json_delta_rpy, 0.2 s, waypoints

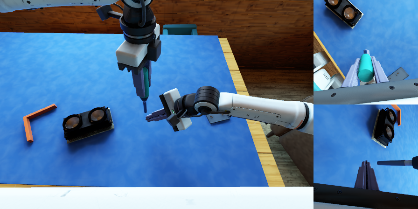R 433 24 76, 22 62 -76, 75 40 54, 2. L 439 38 252, -1 2 -100, 93 -36 -1, 33. Base. Head 0 56. Camera 141 -1 602, 56 0 -83, 0 -100 0

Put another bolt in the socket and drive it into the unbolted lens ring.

{"right": {"position": {"x": 1.5, "y": 2.4, "z": 3.3}, "rotation": {"roll": 13.6, "pitch": 9.9, "yaw": -11.4}, "grip": 0.00}, "left": {"position": {"x": 0.0, "y": -4.9, "z": 2.0}, "rotation": {"roll": -0.4, "pitch": -0.2, "yaw": 0.5}, "grip": 0.00}, "base": {"forward": 0.0, "left": 0.1, "turn_left": 0.1}}
